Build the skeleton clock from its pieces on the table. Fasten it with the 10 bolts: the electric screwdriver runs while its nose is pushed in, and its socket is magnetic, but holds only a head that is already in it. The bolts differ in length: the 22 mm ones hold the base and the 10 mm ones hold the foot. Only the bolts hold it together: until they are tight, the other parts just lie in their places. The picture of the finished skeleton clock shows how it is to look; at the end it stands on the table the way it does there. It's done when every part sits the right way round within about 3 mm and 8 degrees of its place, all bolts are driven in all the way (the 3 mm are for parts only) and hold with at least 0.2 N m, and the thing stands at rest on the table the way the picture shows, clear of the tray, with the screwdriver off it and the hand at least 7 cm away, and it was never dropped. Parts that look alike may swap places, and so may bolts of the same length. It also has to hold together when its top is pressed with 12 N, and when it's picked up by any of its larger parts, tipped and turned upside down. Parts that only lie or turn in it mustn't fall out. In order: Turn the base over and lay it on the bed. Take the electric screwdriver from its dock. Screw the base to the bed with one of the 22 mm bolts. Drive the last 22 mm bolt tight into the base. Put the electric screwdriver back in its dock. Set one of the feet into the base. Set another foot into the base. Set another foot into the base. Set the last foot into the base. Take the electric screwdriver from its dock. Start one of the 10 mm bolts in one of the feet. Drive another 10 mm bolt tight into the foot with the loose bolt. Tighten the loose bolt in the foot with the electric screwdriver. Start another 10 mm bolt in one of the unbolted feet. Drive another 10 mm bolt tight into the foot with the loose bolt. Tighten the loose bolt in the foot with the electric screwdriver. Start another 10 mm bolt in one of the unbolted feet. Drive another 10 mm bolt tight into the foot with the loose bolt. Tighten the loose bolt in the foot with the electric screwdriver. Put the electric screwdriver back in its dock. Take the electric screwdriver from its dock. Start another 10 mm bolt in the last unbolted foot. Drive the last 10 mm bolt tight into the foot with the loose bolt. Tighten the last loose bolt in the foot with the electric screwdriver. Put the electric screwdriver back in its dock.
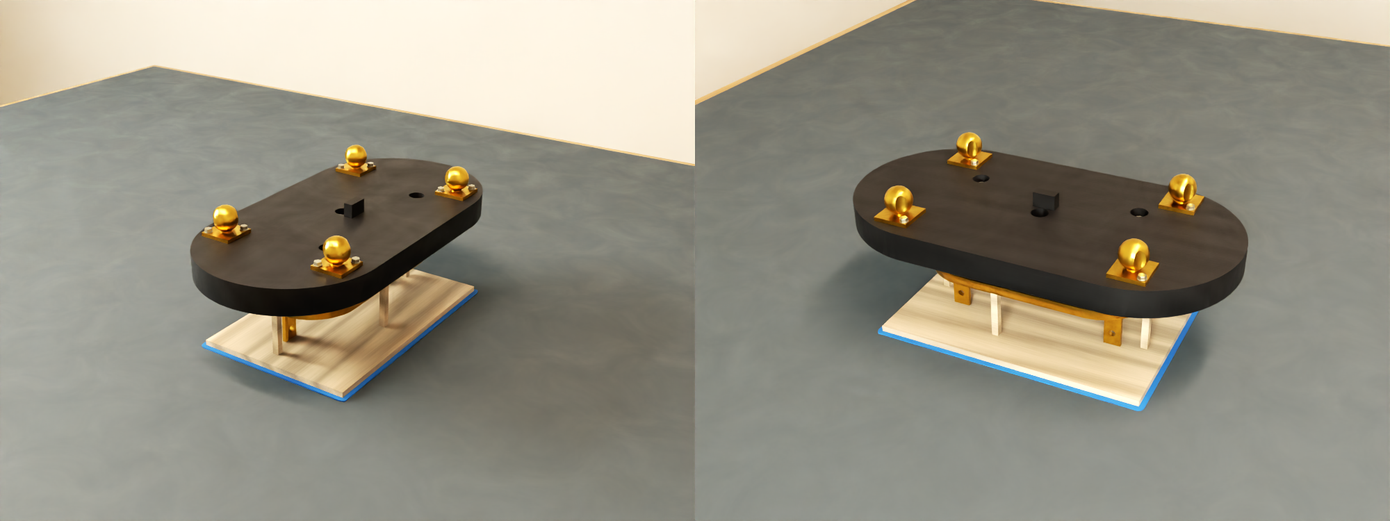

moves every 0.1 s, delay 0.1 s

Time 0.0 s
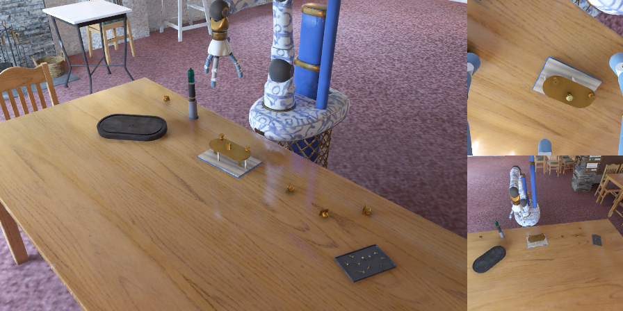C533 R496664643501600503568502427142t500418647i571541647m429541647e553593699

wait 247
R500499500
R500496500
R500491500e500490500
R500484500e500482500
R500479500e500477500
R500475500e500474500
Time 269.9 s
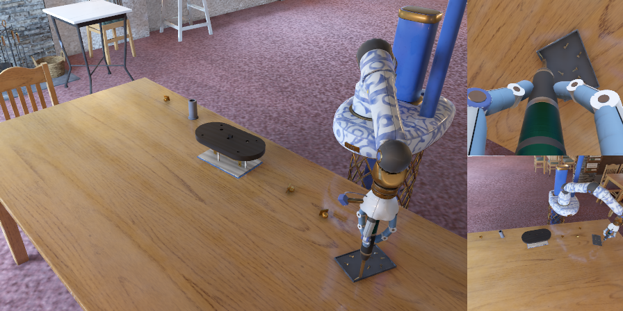C533 R596697460492600501557503582022t500477646i516509646m486508646e600602529

R500499501499488500500t501530482
R499499500499491500500t501531481
R498500499499494501500t501531482
R499500498t501531481
R499499498499500500500t501531481
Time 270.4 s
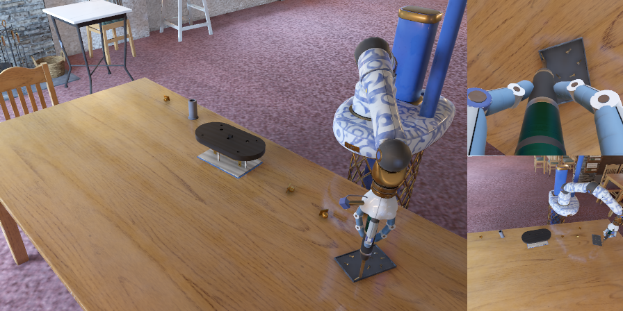C533 R595697461492600499542504591022t500478646i516509646m486508646e599601530

Rt501531481i465476468
Rt501531481
R500500500t501531481
Rt501531481
Rt501531481
Rt501531481
Rt501531481
Rt501531481
Rt501531481
Rt501531481
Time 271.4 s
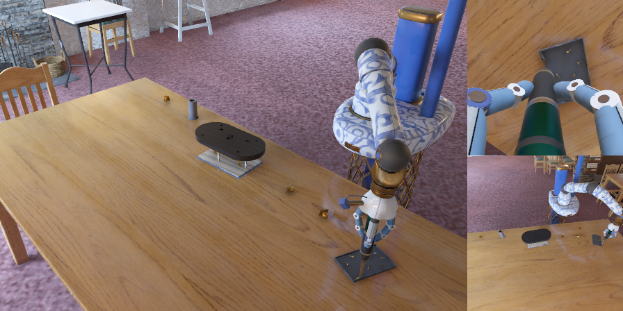C533 R595697461492600499542504591022t500478646i516509646m486508646e599602530

Rt501531481
Rt501531481
Rt501531481
Rt501531481m531480475
Rt501531481
Rt501531481
Rt501531481
Rt501531481
Rt501531481
Rt501531481
Rt501531481
Rt501531481
Rt501531481
Rt501531481
Rt501531481
Rt501531481
Rt501531481
Rt501531481
Rt501531481
Rt501531481
Rt501531481
Rt501531481
Rt501531481i465476467
R500499499t501531481
R500496500498500501500t501531481
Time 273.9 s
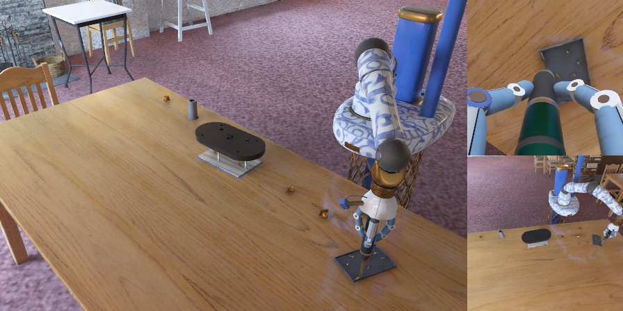C533 R595697461492600499542504591022t500478646i516509646m486508646e599602530

R502493502497500503500t501531481
R507491505495501506500t501530482
R513492509493502508500t501530482i464475465m531481475
R518496512491503512500t501530482e530468510
R521501515489503514500t501530482
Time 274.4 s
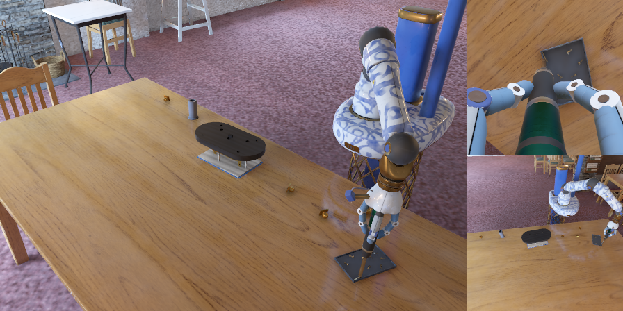C533 R598695462484599493543513589022t500477646i516509646m486508646e603593533

R523504517488503515500t501530482
R523506517487504515500t501530482
R524508517487504515500t501530482
R523511516487503515500t501530482
R521513514487503515500t501530482
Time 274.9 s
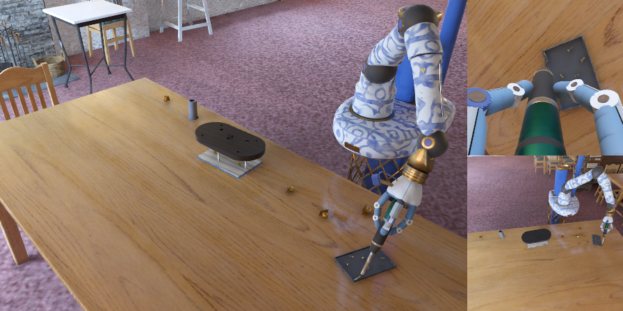C533 R609700470457586473540545580022t500477646i516509646m486508646e631581536

R519515513487503515500t501530482e576522503
R518516513486503515500t501530482
R518516511485503515500t501531482
R516517510485503515500t501531481
R515519509485502515500t501531482i465476466
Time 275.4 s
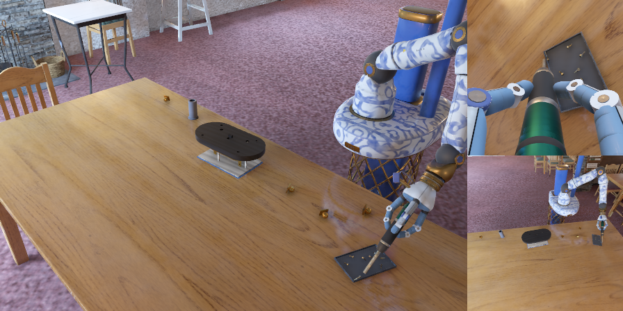C533 R618710476436563457529572563022t500477646i516509646m486508646e668594538

R513521509485501515500t501531482
R511522508486501514500t501531482
R509522506488501512500t501531481
R507519504491501509500t501531481
R504514503494500505500t501531481
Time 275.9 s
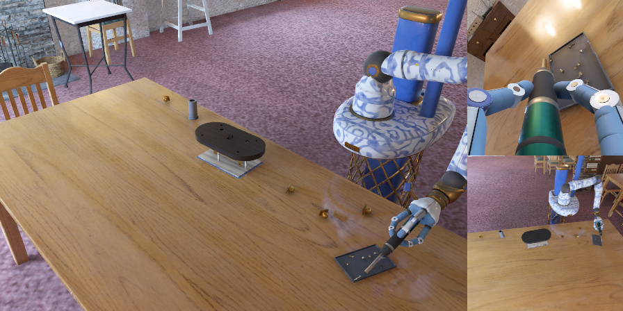C533 R623721478421531447509591541022t500477646i516509646m486508646e688621540

R501508502497500503500t501531481
R500503501499500501500t501531481i465476467
Rt501531481
Rt501531481
Rt501531482
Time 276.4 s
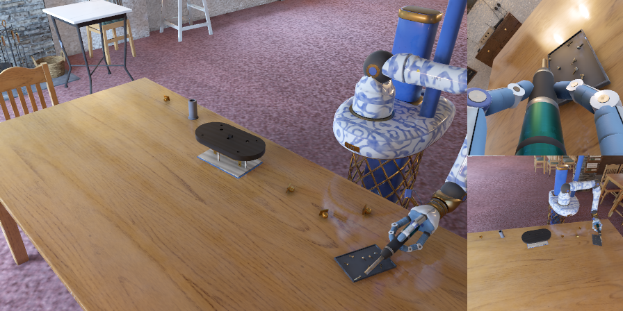C533 R624726479420524445504593535022t500478646i516509646m486508646e690629540

Rt501531482
Rt501531481
Rt501531481
Rt501531481
Rt501531481
Rt501531482
Rt501531482
Rt501531481m531482475
Rt501531481
Rt501531481
Rt501531481
Rt501531481
Rt501531481
Rt501531481
Rt501531481
Rt501531481
Rt501531481
Rt501531481
Rt501531481
Rt501531481
Rt501531481
R500500502t501531481
R498501504t501531482
R497503505t501531482
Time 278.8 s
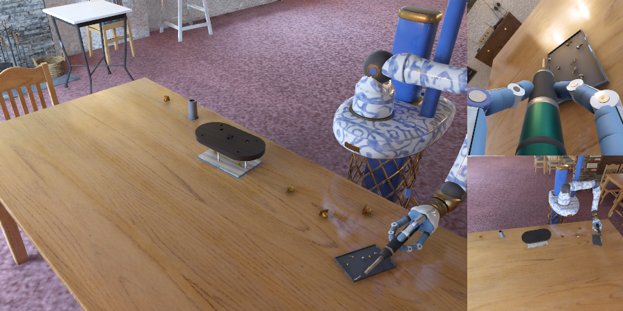C533 R624726479420524445504593535022t500478646i516509646m486508646e690629540

R497505503t501531482
R498505501500500499500t501531482
R498504498t501531482
R497502497t501531482
R496500497t501531482
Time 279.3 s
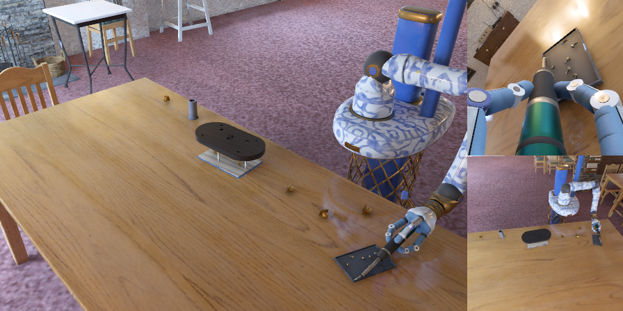C533 R623729480420525445505593535022t500478646i516509646m486508646e690631540

R497500497t501530482m531482476
R497499498t501531482
R497499499504498502500t501531482
R497499499509496506500t501531482
R497500499515494511500t501530482
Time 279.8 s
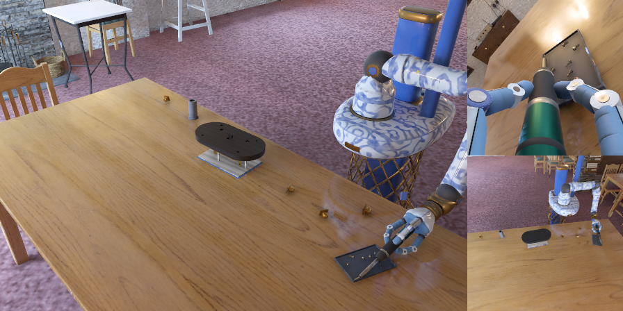C533 R621728479420525445501592540022t500478646i516509646m486508646e689632539

R497500499522491516500t501531482
R497500499525489519500t501531482
R498501499525489520500t501531482
R498500500526489520500t501531482
R497499500526488520500t501531482
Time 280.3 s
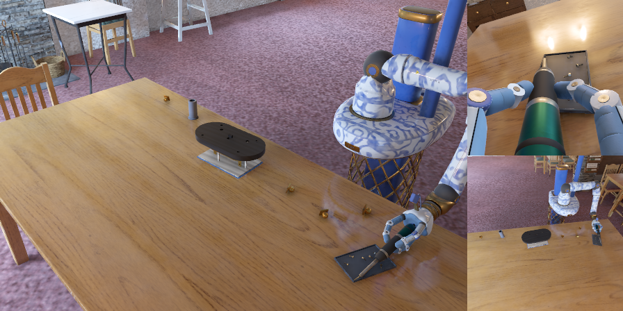C533 R619727481422523442466562571022t500478646i516509646m486508646e688632539

R497499499526488520500t501531482
R497498499526489520500t501531482
R497497500526489519500t501531482
R496497500525489519500t501531482e503498503
R497498499522490518500t501530482
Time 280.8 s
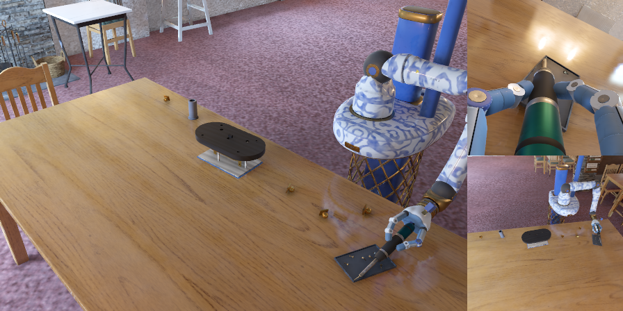C533 R616722481425525438437505578022t500478646i516509646m486508646e688630539

R498499499517492514500t501530482i465476466
R497499499511495508500t501530482
Rt501531482
R498499499501499501500t501530482i466476467
Rt501530482
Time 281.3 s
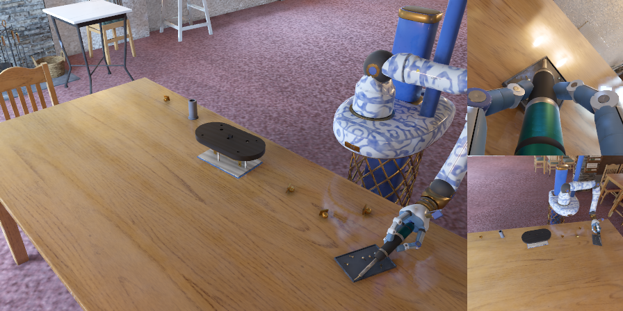C533 R616720481427526437432477570022t500477646i515509646m485508646e689630539

Rt501530483i465476467
Rt501530482i465476466
Rt501530483
Rt501530483i465476467
Rt501530482
Rt501530482
R499499500t501530483
R500498502t501530483
R502498505t501530482i465475466
R504497508t501530483
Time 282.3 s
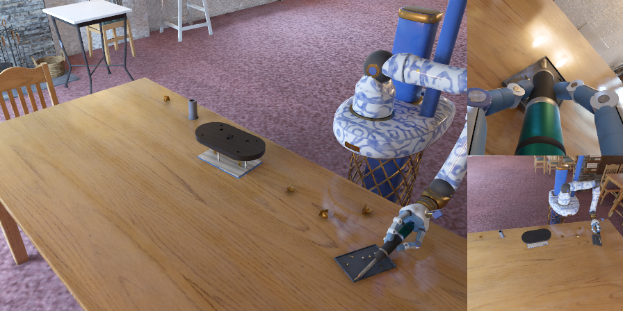C533 R616720481427526437432477569022t500477646i515509646m485508646e689629540

R504497509t501530482
R503498509t501530482i466476467
R502499506t501530482
Rt501530482i465476466
Rt501530483
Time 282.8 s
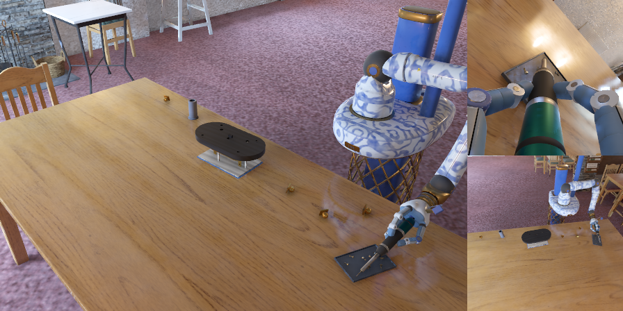C533 R618719485427526437431477569022t500477646i516509646m486508646e691628542

Rt501530482
Rt501530482
Rt501530482m532483476
Rt501530482
Rt501530483
Rt501530483i465476467
Rt501530483
Rt501530483
Rt501530483
Rt501530483
Rt501530483
Rt501530483
Rt501530483
Rt501530483
Rt501530483
Rt501530483
Rt501530483
Rt501530483
Rt501530483
Rt501530483
Rt501530483
Rt501530483
Rt501530483
Rt501530483
Rt501530483
Rt501530482
Rt501530483
Rt501530483
Rt501530483
Rt501530482
R499498500t501530482
R497495501t501530483
R491491502499500498500t501530483
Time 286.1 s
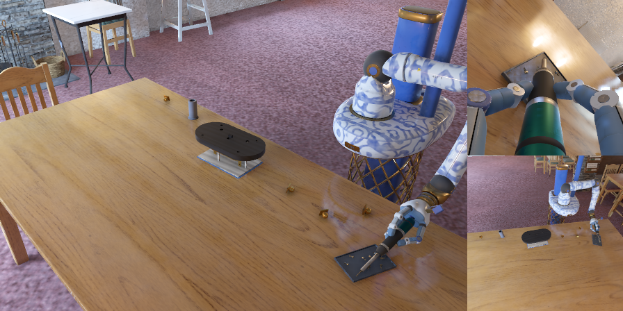C533 R618719485427526437432477569022t500477646i516509646m486508646e691628542

R481487503499501496500t501530483
R471484504500502494500t501530482i465475466
R463481506501502492500t501530482
R458480507500502491500t501530483
R453481508500502491500t501530482i465476467
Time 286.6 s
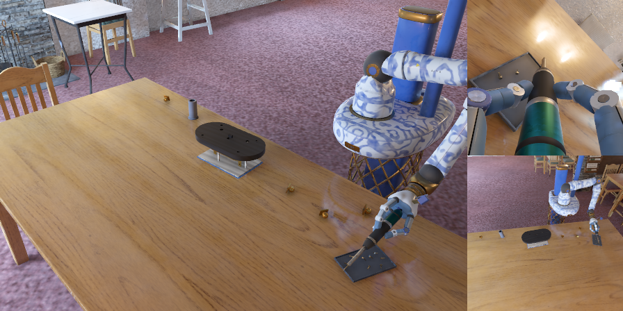C533 R606713487429533438431483570022t500477646i516509646m486508646e686619539

R452482509501503491500t501530482i466476467
R453483510501503491500t501530482
R454483510501503491500t501530483i465476467
R455483510501503491500t501530483
R455482511500504490500t501530482
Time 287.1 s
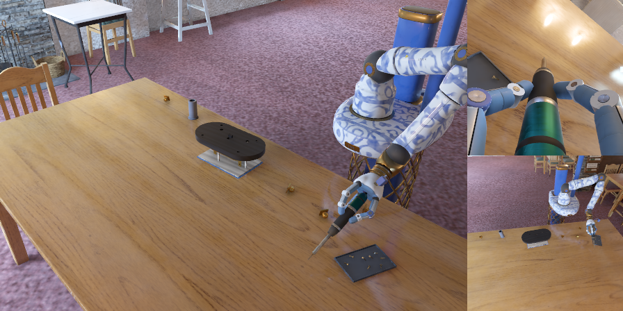C533 R580704493433546442433495574022t500477646i516509646m486508646e664603530

R455483512500504490500t501530482
R456483513501503491500t501530482e437465511
R458484515502504491500t501530482e425461523
R459483517502504490500t501530482e413459538
R459481517501504490500t501530482e414464551
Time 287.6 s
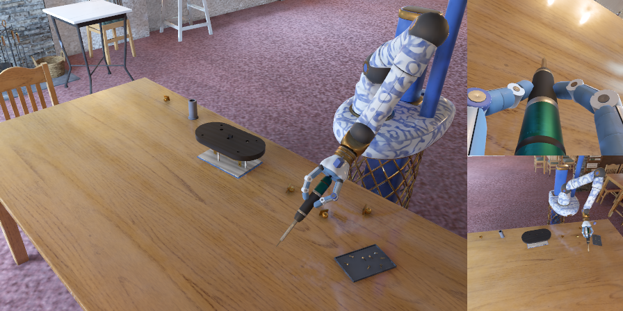C533 R556697500438559448439505579022t500477646i516509646m486508646e629583535

R459480519501504491500t501530483e428473557
R461481521501504491500t501530483
R464482523501504490500t501530482
R466483525501504490500t501530483
R467483527501504491500t501530483
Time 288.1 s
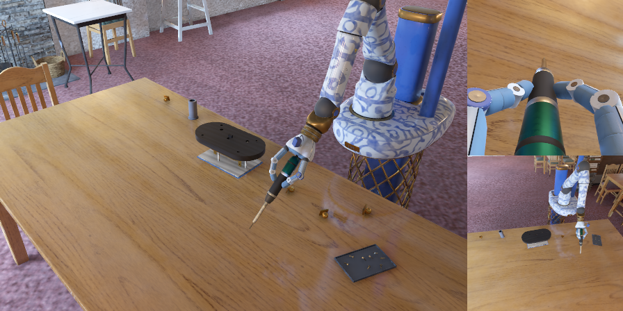C533 R534688513445571455447513584022t500477646i516509646m486508646e596569562

R469483529502505491500t501530482
R471484531502505491500t501530482
R473486532502505492500t501530482
R474487533502505492500t501530482e499497514
R477487532502505492500t501531482i466476468
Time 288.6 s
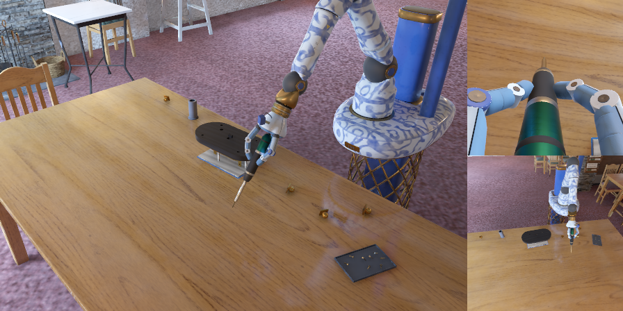C533 R518681530455581462458518589022t500477646i516509646m486508646e590565580

R480486532502505492500t501531482e506498497
R481486536502506493500t501530483e506499494
R482486537502506494500t501530482
R484488537503505494500t501530482
R485489538503505494500t501531482
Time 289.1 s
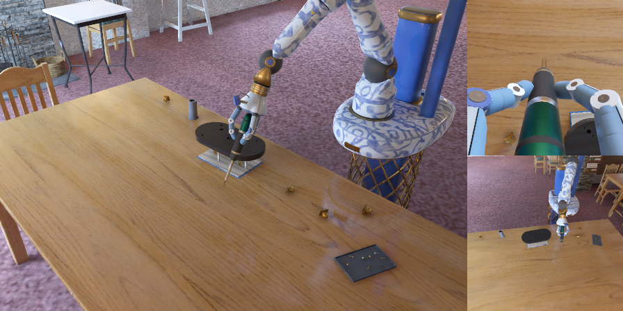C533 R508674550464588470470520593022t500477646i516508646m486508646e591564581

R485490538503505494500t501531482m531482476
R486491538503505494500t501530482e492505498
R487493538503505494500t501530483
R489493538503505494500t501530483
R489492541504506494500t501530483
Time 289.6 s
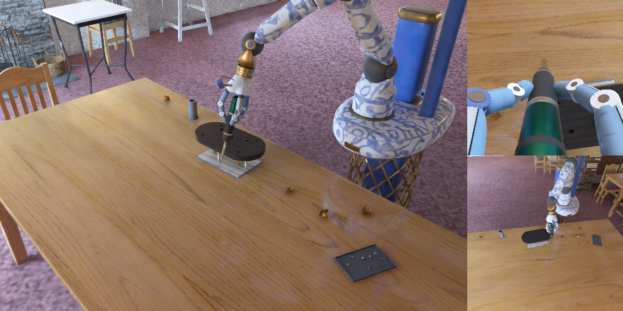C533 R501670572472593477481518597022t500477646i516508646m486508646e588566582

R490492540504505495500t501530482e489507500
R490492539503505495500t501531482i465477468
R491492539503505495500t501530482
R491493541503505495500t501530483e485511500
R492495540504505495500t501530482
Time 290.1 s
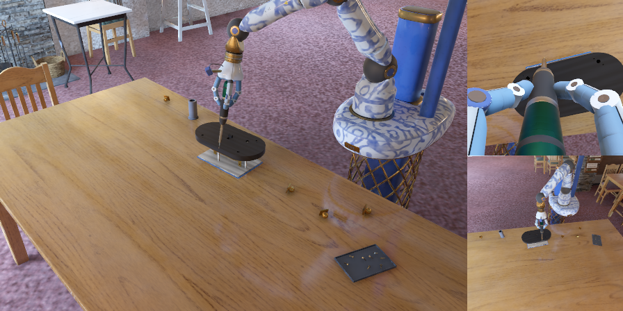C533 R496666595481597485493514599022t500477646i516509646m486508646e581570584

R492497540504505495500t501531482
R492499542504505496500t501531482
R494501541503505496500t501530482e481517505
R496502535503504496500t501530482
R497504528503503497500t501530482
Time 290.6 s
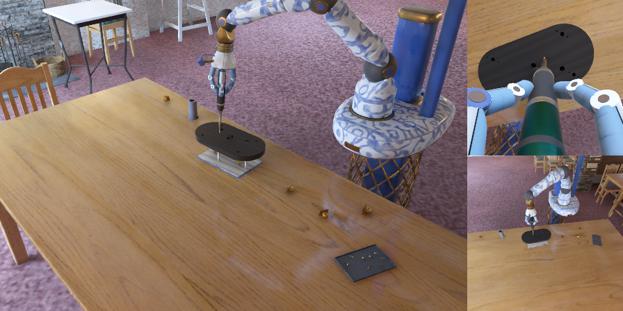C533 R493664618490599493503508600022t500477646i516509646m486508646e571578587

R498506522502503498500t501530482
R499505512t501531482
R500503504501500500500t501531482
Rt501530482
R500499500t501530482
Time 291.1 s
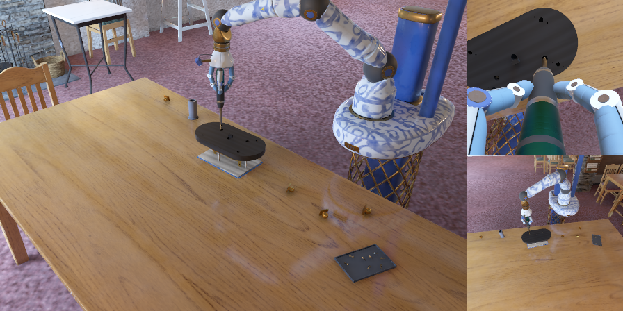C533 R493667628493600496507504600022t500477646i516509646m486508646e566582590

Rt501530482
Rt501531482
Rt501531482
Rt501530482
Rt501530482
Rt501530482
Rt501531482
Rt501530482
Rt501530482
Rt501530482
Rt501531482
Rt501530482
Rt501530482
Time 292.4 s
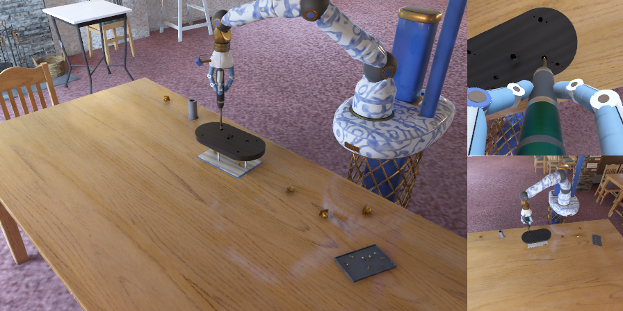C533 R493667628493600496507504600022t500477646i516509646m486508646e566582590

Rt501530482
Rt501530482
Rt502530482
Rt502530482
Rt502530482
Rt502530482
Rt502530482
Rt502530482
Rt502530482
Rt502530482
